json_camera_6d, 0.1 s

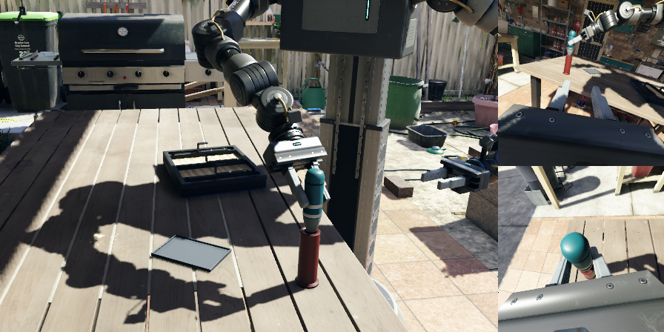R 120 60 896, 33 84 -43, -90 14 -42, 36. L 437 35 1133, -90 16 -41, -44 -32 84, 40. Base. Camera 543, 2 -94 -34
{"right": {"position": [0.120, 0.060, 0.896], "rotation": [0.292, -0.522, -0.801, -0.898, 0.138, -0.417], "gripper": 0.036}, "left": {"position": [0.437, 0.035, 1.133], "rotation": [0.000, -0.934, -0.356, -0.436, -0.321, 0.841], "gripper": 0.040}, "base": [0.000, 0.000, 0.000]}

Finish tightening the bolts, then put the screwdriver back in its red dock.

{"right": {"position": [0.120, 0.064, 0.899], "rotation": [0.293, -0.523, -0.801, -0.898, 0.137, -0.418], "gripper": 0.026}, "left": {"position": [0.437, 0.035, 1.133], "rotation": [0.001, -0.935, -0.356, -0.436, -0.320, 0.841], "gripper": 0.041}, "base": [0.000, 0.000, 0.000]}
